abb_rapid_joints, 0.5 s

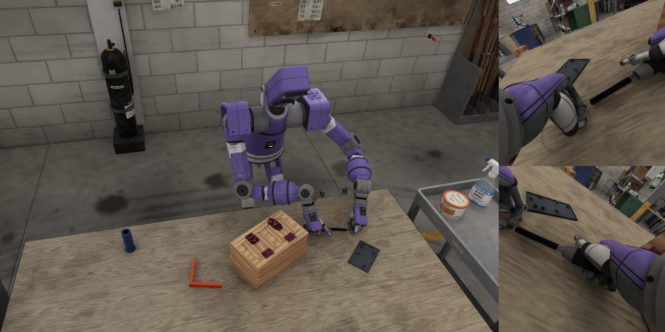R joints 54 2 -61 92 -7 -83 65, 463 106 -7, 0 8 -100, 100 -2 0, 0, tips 65 96 78, 21 30 73, 5 27 61, -12 25 59. L joints 27 49 -14 102 53 -46 16, 478 281 -5, 0 -28 -96, -100 8 -2, 0, tips 18 -40 105, 19 -54 107, 7 -44 64, -10 -42 56. Torso joints 416. Base. Camera 1486 -541 1386, -73 22 -64, 26 96 3
T_ROB_R: MoveAbsJ [54.2,1.7,-61.4,92.0,-6.8,-82.9,65.1], vmax, fine, tool0;
T_ROB_R: g_MoveTo 0.0;
T_ROB_R: Set_thumb [65.0,95.7,78.4];
T_ROB_R: Set_index [20.6,29.9,73.3];
T_ROB_R: Set_middle [5.5,27.0,61.4];
T_ROB_R: Set_ring [-11.5,24.5,59.3];
T_ROB_L: MoveAbsJ [27.1,49.5,-13.8,101.7,53.3,-46.4,16.1], vmax, fine, tool0;
T_ROB_L: g_MoveTo 0.0;
T_ROB_L: Set_thumb [18.2,-40.3,105.2];
T_ROB_L: Set_index [19.3,-54.3,107.0];
T_ROB_L: Set_middle [6.8,-44.3,63.6];
T_ROB_L: Set_ring [-9.9,-42.3,56.4];
Set_torso [416.1];
Set_base [0.0,0.0,0.0];

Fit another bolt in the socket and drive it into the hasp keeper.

T_ROB_R: MoveAbsJ [54.0,1.7,-61.4,91.7,-7.0,-82.3,65.2], vmax, fine, tool0;
T_ROB_R: Set_thumb [64.6,95.2,80.2];
T_ROB_R: Set_index [20.8,28.9,68.5];
T_ROB_R: Set_middle [4.8,29.2,59.4];
T_ROB_R: Set_ring [-11.6,26.6,54.4];
T_ROB_L: MoveAbsJ [27.1,49.4,-13.7,101.7,53.1,-46.5,16.3], vmax, fine, tool0;
T_ROB_L: Set_thumb [17.8,-43.1,104.2];
T_ROB_L: Set_index [19.9,-50.5,105.1];
T_ROB_L: Set_middle [6.8,-44.3,63.5];
T_ROB_L: Set_ring [-9.9,-42.1,56.8];
Set_base [0.0,-0.3,0.0];
